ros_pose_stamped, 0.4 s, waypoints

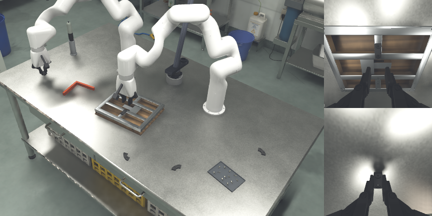R 501 -635 802, 0 0 -100, 97 -22 0, 17. L 418 -1 868, -1 -1 -100, 14 -99 1, 31. Camera 1370 960 1989, -60 -46 -66, -63 78 3
right_pose: {position: {x: 0.5010, y: -0.6352, z: 0.8022}, orientation: {x: 0.783, y: 0.623, z: -0.001, w: 0.002}}
right_gripper: {position: 0.0170}
left_pose: {position: {x: 0.4183, y: -0.0013, z: 0.8679}, orientation: {x: 0.997, y: 0.071, z: -0.004, w: 0.004}}
left_gripper: {position: 0.0311}

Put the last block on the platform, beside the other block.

right_pose: {position: {x: 0.4996, y: -0.6352, z: 0.8181}, orientation: {x: 0.783, y: 0.623, z: -0.001, w: 0.001}}
right_gripper: {position: 0.0091}
left_pose: {position: {x: 0.4183, y: -0.0013, z: 0.8679}, orientation: {x: 0.997, y: 0.071, z: -0.003, w: 0.004}}
